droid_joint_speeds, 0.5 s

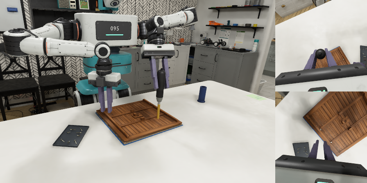R joints 82 44 -91 116 -98 84 -61, 396 -155 88, 1 3 -100, 73 69 3, 22. L joints 107 21 -103 99 -101 67 -115, 551 19 221, 46 -14 -87, -29 -96 0, 34. Torso joints 339. Base. Camera 1107 -431 457, -80 49 -35, 51 86 3

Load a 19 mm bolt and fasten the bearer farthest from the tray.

[-0.06, 0.17, 0.04, 0.08, -0.03, -0.03, 1.26, 0.83, -0.01, 0.00, 0.00, 0.00, -0.01, -0.01, 0.00, 1.00, 0.004, 0.000, 0.000, 0.000]
